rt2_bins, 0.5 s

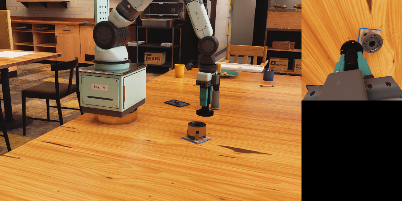R 414 -22 132, 0 0 -100, -18 -98 0, 31. Camera 705 -1314 498, -36 89 -27, 93 38 1

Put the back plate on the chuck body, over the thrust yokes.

0 126 119 127 131 126 127 255
